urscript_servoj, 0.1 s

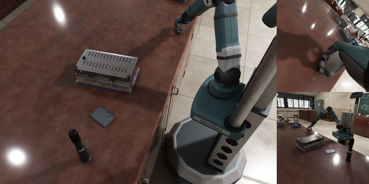R joints 44 30 108 6 0, 491 -394 -3, 0 0 -100, 72 -69 1, 4, tips 18 32 106, 18 59 108, 6 44 68. Torso joints 439. Base. Camera 13 847 944, 34 -53 -78, -84 -53 -1
servoj([0.7667, 0.5168, 1.8764, 0.0979, 0.0013])
rq_move(244)
set_thumb([0.018, 0.032, 0.106])
set_index([0.018, 0.059, 0.108])
set_middle([0.006, 0.044, 0.068])
set_torso([0.439])
set_base([0.000, 0.000, 0.0000])

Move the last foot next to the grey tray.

servoj([0.7581, 0.4735, 1.8877, 0.1297, 0.0010])
rq_move(250)
set_thumb([0.018, 0.033, 0.106])
set_index([0.018, 0.057, 0.107])
set_base([0.000, 0.000, -0.0005])
